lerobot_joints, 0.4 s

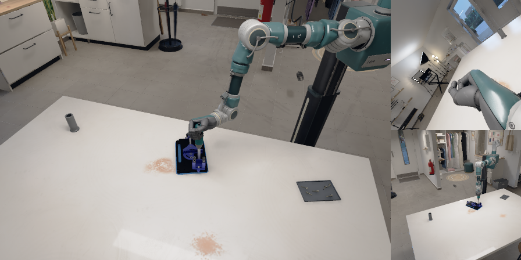R joints 42 100 -125 86 146 73 86, 193 -766 224, 91 -41 -8, -42 -91 0, 0, tips 35 65 102, 20 40 66, 5 37 68, -9 30 66, -21 28 65. Torso joints 774. Base. Camera 874 -910 886, -73 16 -66, 21 98 0
{"j1.pos": 42.3, "j2.pos": 99.6, "j3.pos": -124.6, "j4.pos": 86.4, "j5.pos": 145.9, "j6.pos": 72.8, "j7.pos": 86.3, "grip.pos": 0, "thumb_x.pos": 35.1, "thumb_y.pos": 65.0, "thumb_z.pos": 102.1, "index_x.pos": 20.2, "index_y.pos": 39.6, "index_z.pos": 65.8, "middle_x.pos": 5.4, "middle_y.pos": 36.7, "middle_z.pos": 68.5, "ring_x.pos": -8.9, "ring_y.pos": 30.1, "ring_z.pos": 66.4, "little_x.pos": -20.8, "little_y.pos": 28.4, "little_z.pos": 65.4, "t1.pos": 773.6, "forward.pos": 0.0, "left.pos": 0.0, "turn_left.pos": 0.0}

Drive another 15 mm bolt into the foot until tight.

{"j1.pos": 42.2, "j2.pos": 99.6, "j3.pos": -124.5, "j4.pos": 86.3, "j5.pos": 145.9, "j6.pos": 72.5, "j7.pos": 85.8, "grip.pos": 0, "thumb_x.pos": 34.5, "thumb_y.pos": 66.2, "thumb_z.pos": 101.9, "index_x.pos": 19.2, "index_y.pos": 45.6, "index_z.pos": 56.8, "middle_x.pos": 5.8, "middle_y.pos": 41.7, "middle_z.pos": 55.5, "ring_x.pos": -10.0, "ring_y.pos": 41.1, "ring_z.pos": 51.5, "little_x.pos": -22.8, "little_y.pos": 40.5, "little_z.pos": 47.5, "t1.pos": 773.5, "forward.pos": -0.1, "left.pos": -0.1, "turn_left.pos": 0.0}
